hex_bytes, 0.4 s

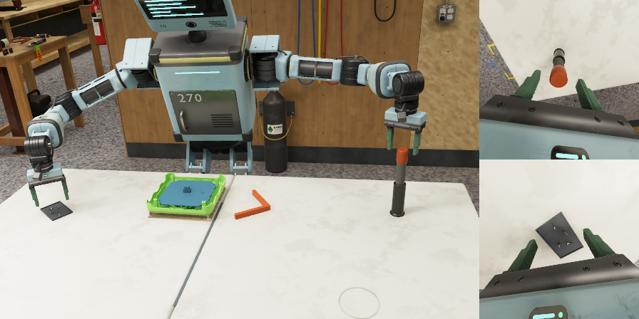R -722 801 1468, 0 100 -1, -93 0 -36, 90. L 470 630 1357, 0 100 -1, -78 1 62, 70. Base. Camera 868, -3 42 91, 100 7 0

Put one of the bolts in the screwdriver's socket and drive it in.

8008008008008008002E18017F7A668008008005D6800800800
